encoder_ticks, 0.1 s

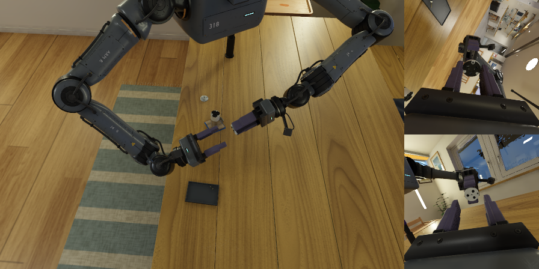R joints 29 67 -89 100 40 65 -102, 348 -192 199, 14 93 33, 98 -7 -21, 50. L joints 67 34 -97 112 -15 8 -18, 357 -129 222, -11 -94 -33, 17 -35 92, 36. Torso joints 745. Base. Camera 765 -474 918, -51 27 -81, 47 88 0
2380,2809,1041,3185,2507,2783,883,50,2810,2429,944,3325,1883,2141,1838,36,745,0,0,2048

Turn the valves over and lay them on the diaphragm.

2379,2810,1040,3186,2507,2783,883,50,2809,2429,944,3326,1883,2140,1838,30,745,-2,0,2046
